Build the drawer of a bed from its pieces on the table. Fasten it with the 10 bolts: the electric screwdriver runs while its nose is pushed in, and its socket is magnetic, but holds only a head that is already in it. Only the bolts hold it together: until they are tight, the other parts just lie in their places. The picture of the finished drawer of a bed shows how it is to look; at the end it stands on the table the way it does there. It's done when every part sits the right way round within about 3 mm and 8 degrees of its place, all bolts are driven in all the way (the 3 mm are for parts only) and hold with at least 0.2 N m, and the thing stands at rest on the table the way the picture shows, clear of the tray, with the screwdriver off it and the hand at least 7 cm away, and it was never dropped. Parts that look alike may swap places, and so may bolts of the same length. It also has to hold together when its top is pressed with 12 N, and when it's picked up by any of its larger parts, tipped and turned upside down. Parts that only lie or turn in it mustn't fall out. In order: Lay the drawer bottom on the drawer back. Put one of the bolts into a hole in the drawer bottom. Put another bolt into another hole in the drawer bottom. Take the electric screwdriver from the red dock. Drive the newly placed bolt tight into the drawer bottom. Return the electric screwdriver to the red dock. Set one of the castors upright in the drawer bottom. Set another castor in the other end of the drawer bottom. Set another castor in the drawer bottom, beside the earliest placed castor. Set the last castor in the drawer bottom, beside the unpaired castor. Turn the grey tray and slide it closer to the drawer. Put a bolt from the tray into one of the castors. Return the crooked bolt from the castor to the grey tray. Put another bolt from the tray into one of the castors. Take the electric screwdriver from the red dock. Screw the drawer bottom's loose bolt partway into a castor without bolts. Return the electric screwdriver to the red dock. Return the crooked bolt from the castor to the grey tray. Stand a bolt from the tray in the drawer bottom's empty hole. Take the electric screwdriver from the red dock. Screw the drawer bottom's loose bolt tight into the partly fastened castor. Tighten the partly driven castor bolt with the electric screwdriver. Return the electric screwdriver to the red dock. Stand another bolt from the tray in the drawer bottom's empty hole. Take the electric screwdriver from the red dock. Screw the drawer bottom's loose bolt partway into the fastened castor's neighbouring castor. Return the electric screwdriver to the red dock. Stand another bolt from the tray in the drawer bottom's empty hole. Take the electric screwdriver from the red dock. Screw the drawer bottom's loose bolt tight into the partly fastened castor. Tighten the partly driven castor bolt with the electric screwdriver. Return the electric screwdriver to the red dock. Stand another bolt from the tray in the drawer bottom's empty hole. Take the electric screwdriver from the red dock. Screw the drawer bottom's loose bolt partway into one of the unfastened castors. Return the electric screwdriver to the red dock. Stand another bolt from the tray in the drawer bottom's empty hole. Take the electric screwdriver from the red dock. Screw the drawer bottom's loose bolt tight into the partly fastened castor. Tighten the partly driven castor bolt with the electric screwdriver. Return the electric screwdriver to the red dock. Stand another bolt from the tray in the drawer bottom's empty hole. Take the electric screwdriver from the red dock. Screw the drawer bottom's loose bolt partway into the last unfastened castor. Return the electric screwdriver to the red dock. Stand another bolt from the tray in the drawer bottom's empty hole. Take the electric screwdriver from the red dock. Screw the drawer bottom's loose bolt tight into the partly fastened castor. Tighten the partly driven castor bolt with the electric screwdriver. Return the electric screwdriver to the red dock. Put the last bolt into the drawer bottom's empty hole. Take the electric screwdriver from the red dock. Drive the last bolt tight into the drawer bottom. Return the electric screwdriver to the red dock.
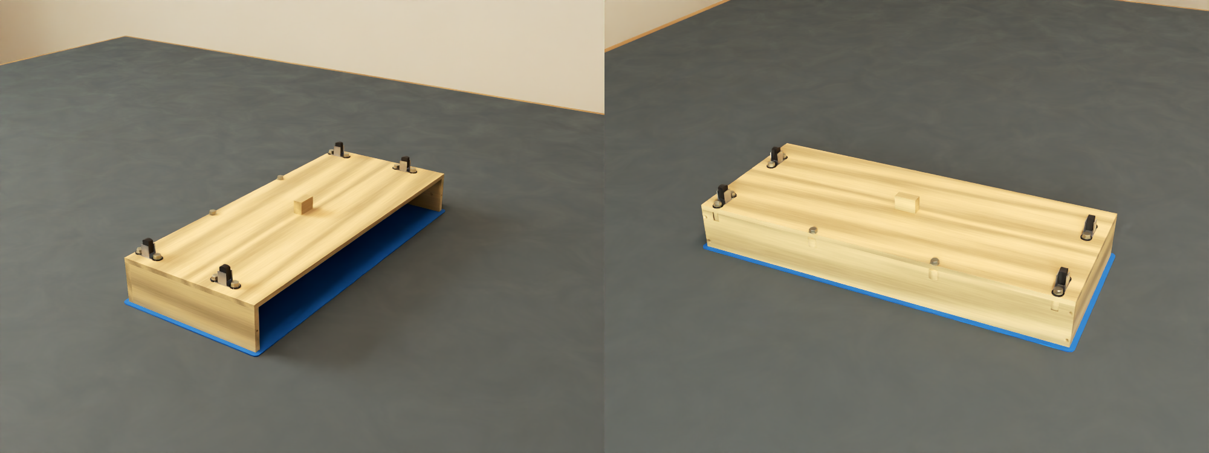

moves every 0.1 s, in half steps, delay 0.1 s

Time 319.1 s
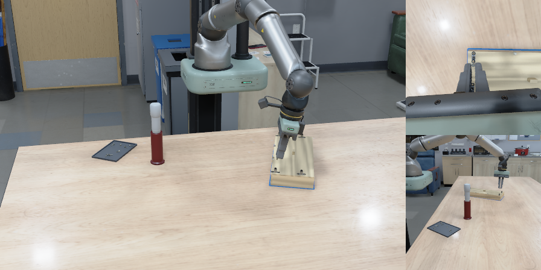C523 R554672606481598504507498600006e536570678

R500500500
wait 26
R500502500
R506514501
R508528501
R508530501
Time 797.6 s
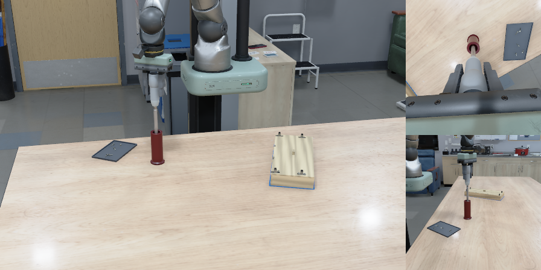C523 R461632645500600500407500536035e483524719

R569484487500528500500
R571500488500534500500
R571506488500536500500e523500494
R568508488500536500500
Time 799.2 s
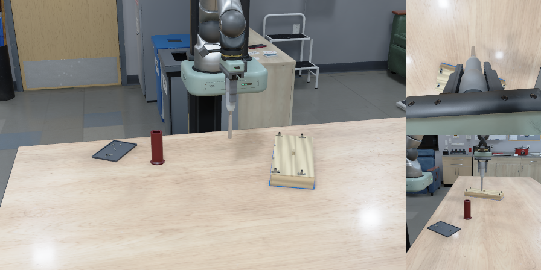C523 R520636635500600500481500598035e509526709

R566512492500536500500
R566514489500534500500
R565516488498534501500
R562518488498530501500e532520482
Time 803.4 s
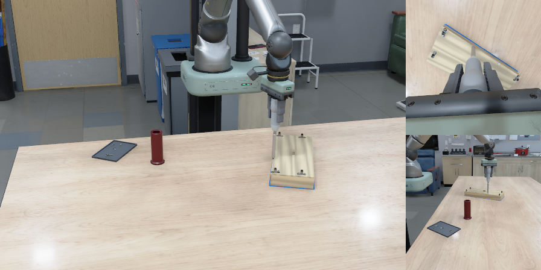C523 R553650630500600500444500583035e521538696

R497498497501450502500
R501500494501450502500
R505500496501450502500
R503500500498450501500
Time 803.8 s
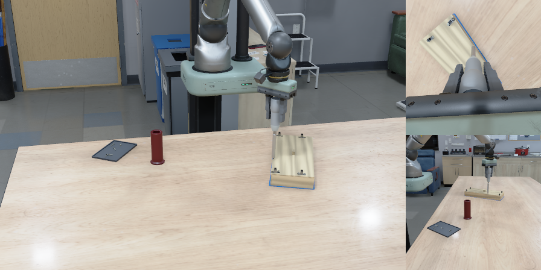C523 R553650629500600501417499556035e517540694

R500498500497450500500
R497496500500452500500
R499500498500470500500
hold
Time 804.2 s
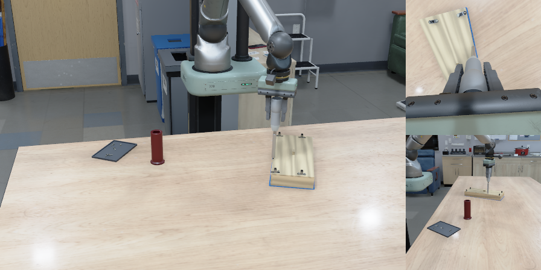C523 R553650629500600501403500526035e514541693

hold
hold
hold
hold
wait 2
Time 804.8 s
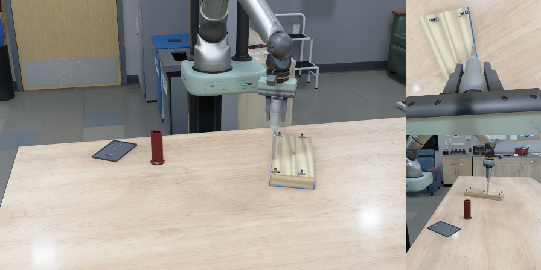C523 R553650629500600501403500526035e514541693

hold
R500500500498490501500
R500498500498464501500
R500498500500440500500
R500498500500430500500e474508490
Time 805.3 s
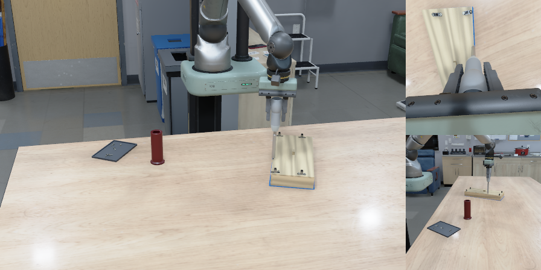C523 R553650629500600501400500501035e513541692

R500498500500432500500
R500496500500444500500
R500494500500458500500
R501494502498470501500
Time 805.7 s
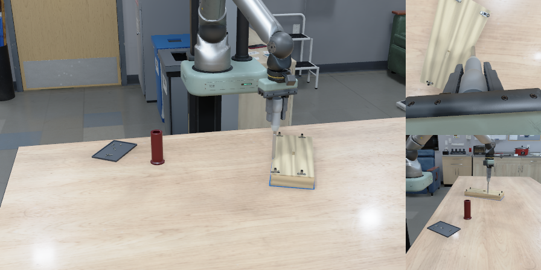C523 R553650629500600501409500459035e508543690

R501494502498480501500
R500492500500490500500
R502490499
R502486499
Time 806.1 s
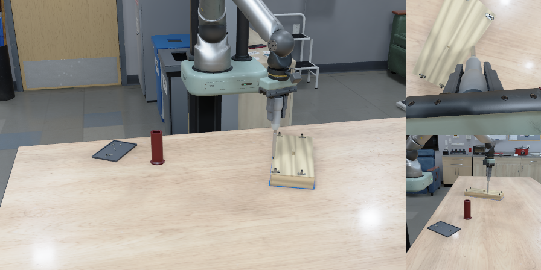C523 R553649629500600501413500450035e508542691

R502484496
R502486493
R504490489
R505492491
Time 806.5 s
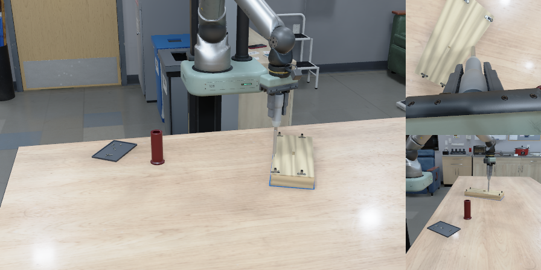C523 R554646628500600500413500450035e508542691

R503494495
hold
R502500499
hold
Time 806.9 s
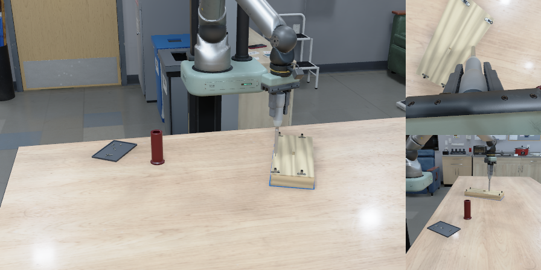C523 R554645627500600500413500450035e508543691

R500498500
hold
hold
hold
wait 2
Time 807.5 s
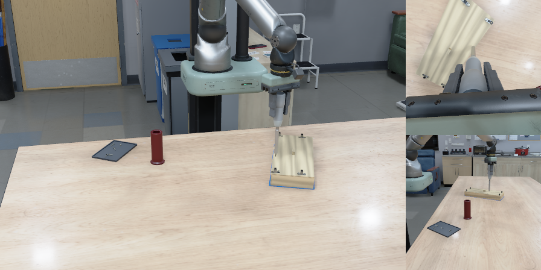C523 R554645627500600500413500450035e508543691

hold
hold
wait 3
R499494498
R498478494500506497500
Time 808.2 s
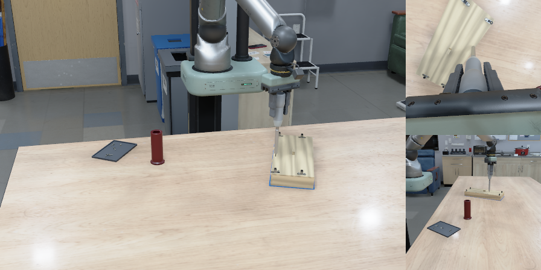C523 R554645627500600500413500450035e508543691

R495466488500516497500
R491464479500524497500
R486468467502530496500
R481478458503534495500
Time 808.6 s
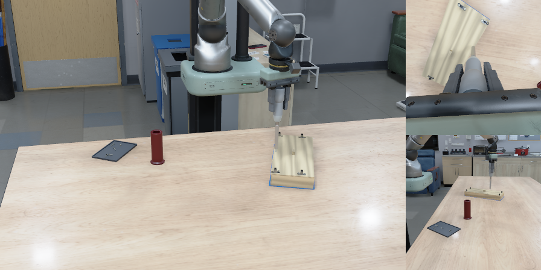C523 R553639623502600501407502463035e508542691

R480490454501534494500
R482500453501536494500
R482504453501536494500
R483510454499534496500
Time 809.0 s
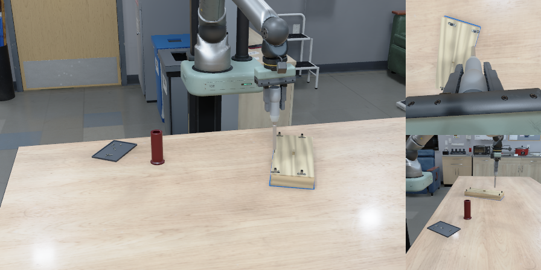C523 R549637613507600501401507489035e507547687

R484514459499532496500
R486520470499528496500
R490524482499524496500
R494528492499514498500e492514491
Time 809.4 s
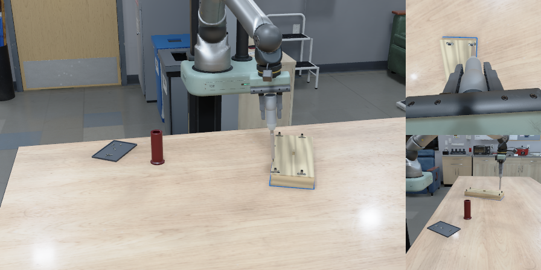C523 R546641605510599499401510512035e507552683

R496526495500506500500
hold
hold
R501496502
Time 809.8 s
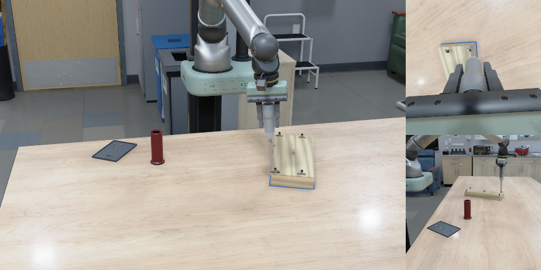C523 R545646604510599499402511517035e506554682

hold
hold
hold
hold
hold
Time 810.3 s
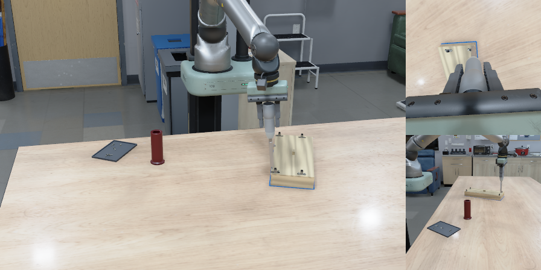C523 R545646604510599499402511517035e506554682

hold
hold
hold
hold
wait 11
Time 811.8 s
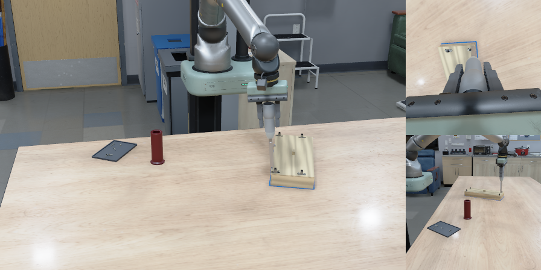C523 R545646604510599499402511517035e506554682

hold
hold
hold
hold
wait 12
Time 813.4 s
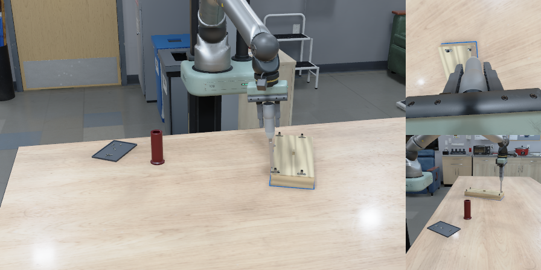C523 R545646604510599499402511517035e506554682

hold
hold
hold
hold
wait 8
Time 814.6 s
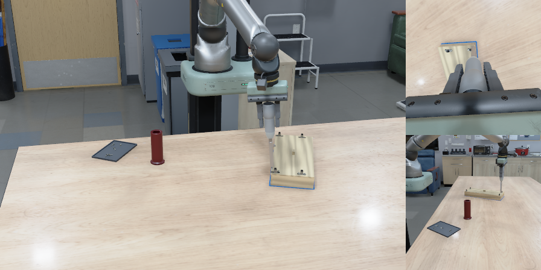C523 R545646604510599499402511517035e506554682

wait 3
R500500500
R499504506
R502506512
R502506512
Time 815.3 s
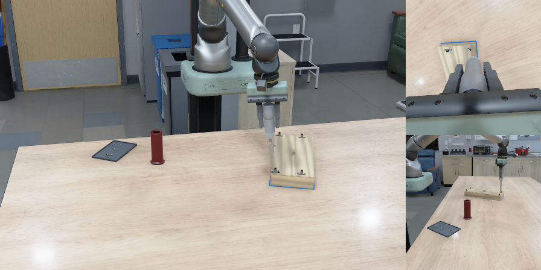C523 R545647605510599498402511517035e506553683

R500508510
R501508507
R500504503
R501502502
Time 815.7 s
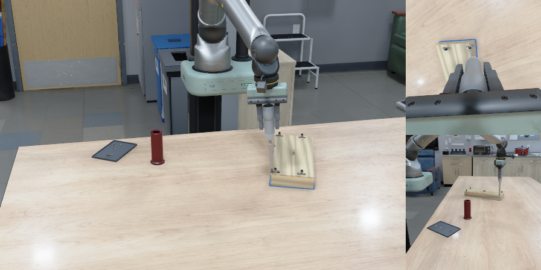C523 R545648607510599498402511517035e506553683

R500502500
R500502500
hold
R500500503
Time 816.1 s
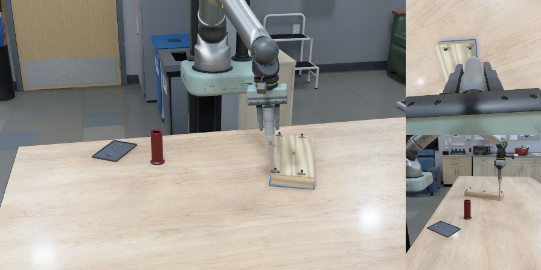C523 R545649607510599499402511517035e506553683

R500500503
hold
R501500502
hold
R503500500
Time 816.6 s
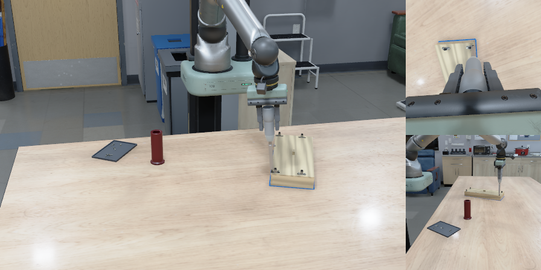C523 R546649607510599499402511517035e506553683

hold
R500500500
hold
hold
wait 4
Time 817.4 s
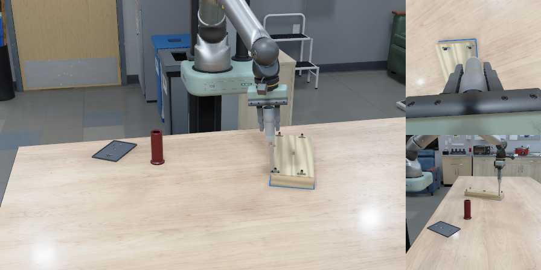C523 R546650607510599499402511517035e506553683

hold
R498500501
hold
R500502503
hold
R500502500
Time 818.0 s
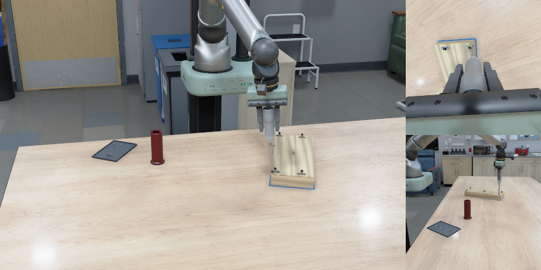C523 R546650608510599499402511517035e506553683

hold
R498502501
R498500501
hold
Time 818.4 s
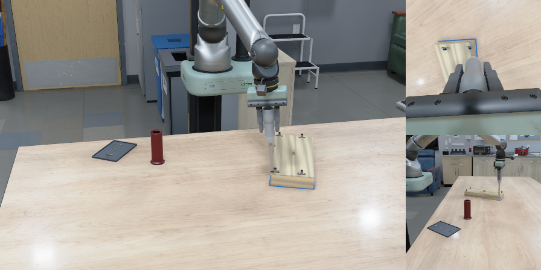C523 R546651608511599498402511517035e506553683

hold
hold
hold
hold
